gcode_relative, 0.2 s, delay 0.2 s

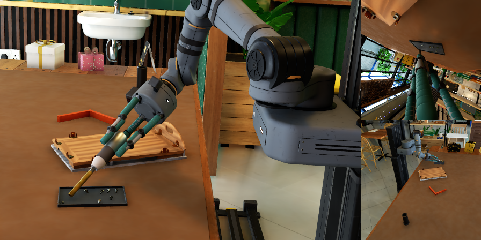R 481 -17 92, 52 70 -50, -56 -17 -81, 37. Base. Camera 337 1227 528, -1 -96 -28, -100 -1 6

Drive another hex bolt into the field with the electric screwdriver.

G91 G1 X-0.1 Y-0.9 Z-0.8 A0.0 B0.0 C0.0 S19.7
